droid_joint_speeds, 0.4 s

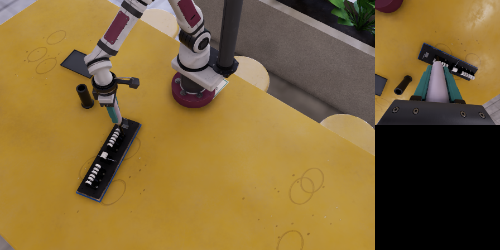R joints 10 14 115 -15 60 26, 333 -58 937, -1 1 -100, 80 60 0, 29. Camera 673 495 1875, -41 -32 -85, -62 79 0

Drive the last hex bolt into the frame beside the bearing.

[0.01, 0.08, 0.05, 0.05, -0.15, 0.03, 1.00]
